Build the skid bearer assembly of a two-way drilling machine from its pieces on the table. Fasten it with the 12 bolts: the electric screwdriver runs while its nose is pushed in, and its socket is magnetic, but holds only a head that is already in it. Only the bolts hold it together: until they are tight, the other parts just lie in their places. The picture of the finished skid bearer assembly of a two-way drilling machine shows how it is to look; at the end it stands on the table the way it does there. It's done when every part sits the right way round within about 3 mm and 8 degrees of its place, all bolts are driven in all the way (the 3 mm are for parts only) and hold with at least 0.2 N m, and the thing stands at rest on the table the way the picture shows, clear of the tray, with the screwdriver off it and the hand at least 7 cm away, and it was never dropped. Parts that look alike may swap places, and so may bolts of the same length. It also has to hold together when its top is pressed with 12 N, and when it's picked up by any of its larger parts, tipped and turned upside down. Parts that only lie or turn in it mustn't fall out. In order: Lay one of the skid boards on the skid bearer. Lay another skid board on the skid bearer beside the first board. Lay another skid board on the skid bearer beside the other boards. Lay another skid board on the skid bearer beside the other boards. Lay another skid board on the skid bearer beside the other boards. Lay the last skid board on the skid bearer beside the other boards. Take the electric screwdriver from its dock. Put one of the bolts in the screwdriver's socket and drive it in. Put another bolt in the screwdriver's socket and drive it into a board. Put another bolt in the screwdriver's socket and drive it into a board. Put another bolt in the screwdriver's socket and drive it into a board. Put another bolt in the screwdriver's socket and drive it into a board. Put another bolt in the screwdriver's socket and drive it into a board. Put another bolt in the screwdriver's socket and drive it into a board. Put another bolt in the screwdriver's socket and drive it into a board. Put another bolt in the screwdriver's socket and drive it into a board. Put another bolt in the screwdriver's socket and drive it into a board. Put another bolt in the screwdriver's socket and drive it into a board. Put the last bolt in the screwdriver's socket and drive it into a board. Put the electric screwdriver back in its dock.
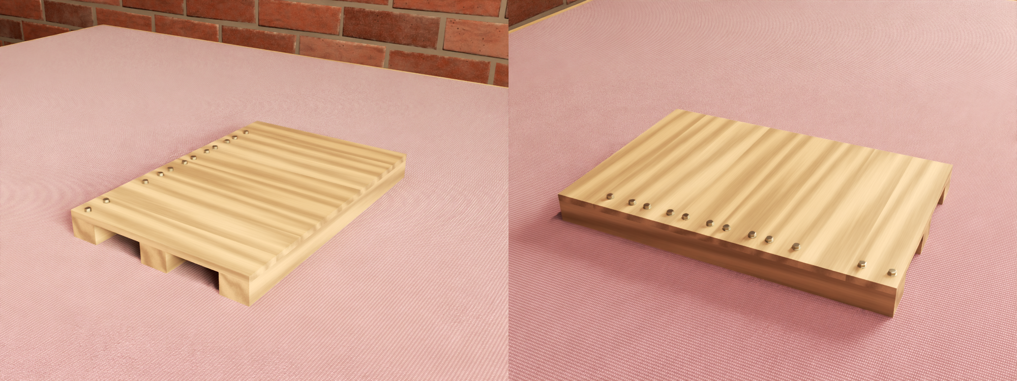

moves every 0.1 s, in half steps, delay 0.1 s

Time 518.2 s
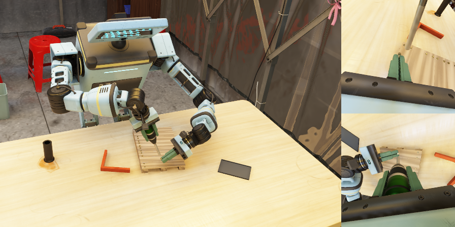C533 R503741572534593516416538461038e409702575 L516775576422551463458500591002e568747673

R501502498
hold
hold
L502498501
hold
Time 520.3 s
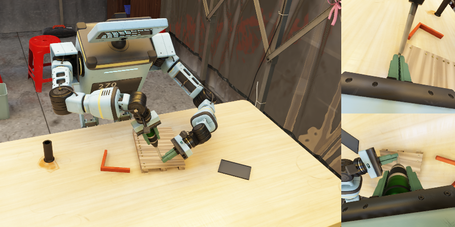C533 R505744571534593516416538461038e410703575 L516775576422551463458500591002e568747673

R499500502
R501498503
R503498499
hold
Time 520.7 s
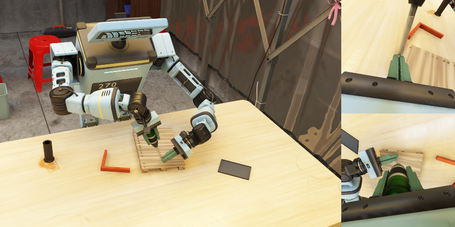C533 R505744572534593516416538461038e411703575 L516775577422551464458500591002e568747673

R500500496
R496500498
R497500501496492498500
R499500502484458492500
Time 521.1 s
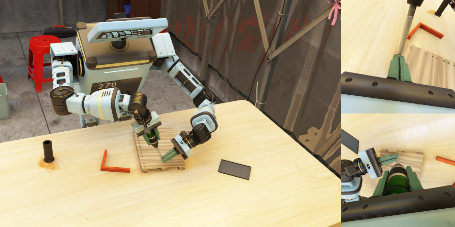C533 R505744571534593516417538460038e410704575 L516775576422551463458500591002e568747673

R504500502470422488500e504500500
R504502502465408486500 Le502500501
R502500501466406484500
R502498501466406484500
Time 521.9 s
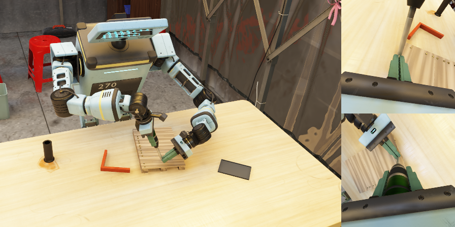C533 R505744571534593516503515401038e412706575 L516775576422551463457500591002e568747673

hold
R500500500500500500500
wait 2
R500498500
hold
L498500499499500502514
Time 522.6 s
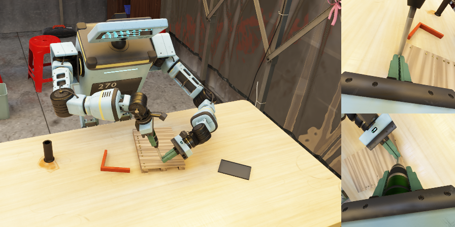C533 R505744572534593516504515401038e411706575 L516775576422551463458500591002e568747673

hold
L499502502500500500500
hold
hold
hold
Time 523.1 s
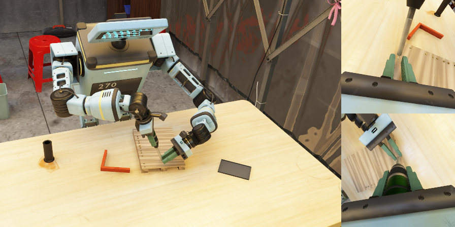C533 R505745572534593515504515401038e411706575 L516775576422550463458500591016e568747673

R499496502 L504500502
R496492503500502500500 L508498506501500498500
R489488508501506503500 L517494515503500493500
R484486526504514506500 L529490529509500480500
R479488545506522511500e487480499 L541490545516500466500
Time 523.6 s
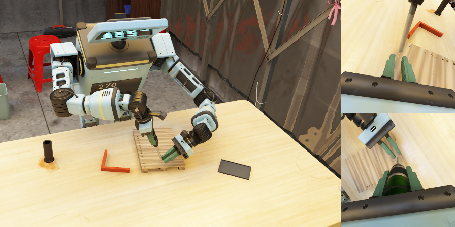C533 R504743573533593515501515401038e410705575 L518774579424554464458500591016e571744676

R473494567506534516500 L554488565524500449500
R472498584507542519500 L562488580530502435500
R471504595506548520500 L565490588534502427500
R471506597505550522500e515474505 L567488588532504427504
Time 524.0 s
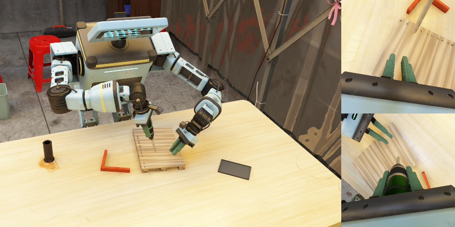C533 R498743589525596511472518406038e409700575 L530772594453585478458500591016e580729679

R471508599503550521500 L569486589530506435500
R471506599504550520500 L564484589524506447500
R470504598502552519500e538472513 L560482590516508466500
R471502597500552520500 L556478588509508480500
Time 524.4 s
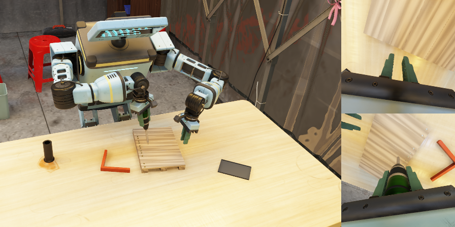C533 R493744607515599506441514421038e413697576 L543769610491599495461501592020e583721682

R469504589499550517500 L552480588506508492500
R469508581498544514500 L549478585504508497500
R476512562498534510500 L543482573502508501500
R484512543498524508500e529488514 L535484558502506501500
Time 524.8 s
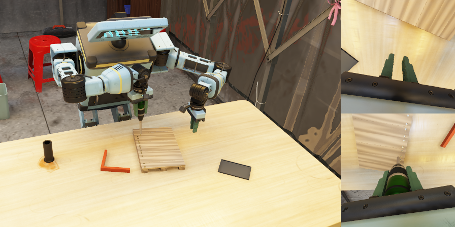C533 R486746627504600501415504447038e422691580 L554765629500600499466501594020e588716699

R494510522500512504500 L523488540
R498508508499504502500 L515492525500502500500
R499504502500502500500
L503500504
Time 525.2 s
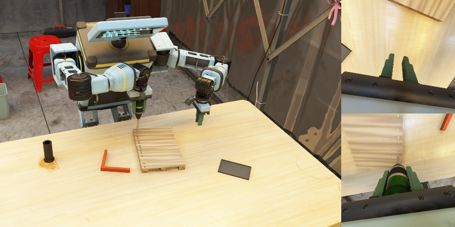C533 R484749633500600500409500458038e426690582 L560762639500600499469500595020e589713710

hold
L500500500
hold
hold
hold
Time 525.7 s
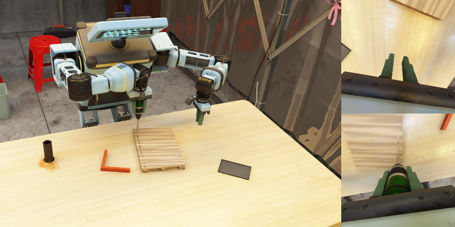C533 R484749633500600500409500458038e426690582 L560762639500600500470500595020e589713711

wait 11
R498498504
R494500508
R493500510
R497502505
R501502503
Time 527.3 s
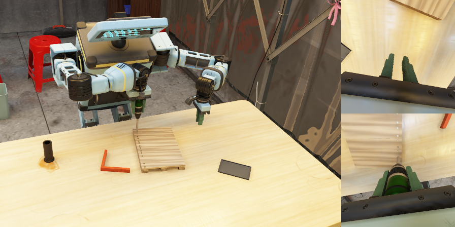C533 R483749634500600500409500458038e427691582 L560762639500600500470500595020e589713711

R501502503
R499504502
R499504502
R500502500
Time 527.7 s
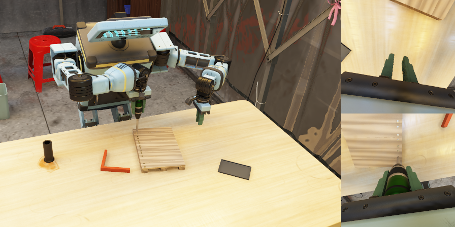C533 R483750635500600500409500458038e427691582 L560762639500600500470500595020e589713711

hold
hold
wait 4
R500500500
R500502500
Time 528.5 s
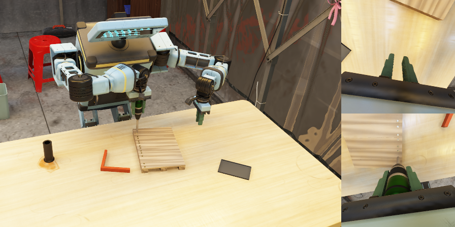C533 R483751635500600500409500458038e427691582 L560762639500600500470500595020e589713711

R500504500
R500504500
R500504500
R500504500
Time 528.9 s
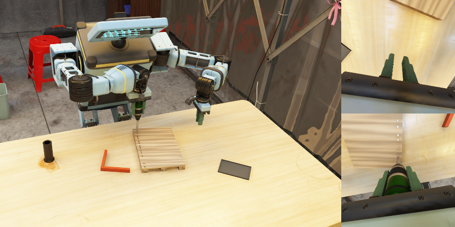C533 R483752635500600500409500458038e427692582 L560762639500600500470500595020e589713711

R502506501
R502510501
hold
R500506500
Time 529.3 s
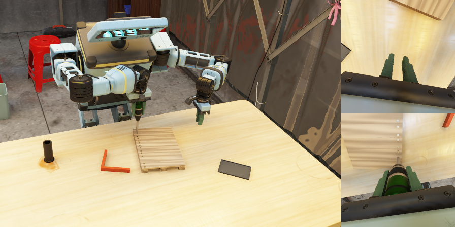C533 R484753635500600500409500458038e428692582 L560762639500600500470500595020e589713711

hold
R500506500
hold
hold
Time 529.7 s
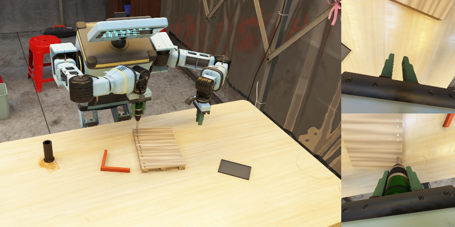C533 R484753635500600500409500458038e428693582 L560762639500600500470500595020e589713711

R499506502
R499508502
hold
hold
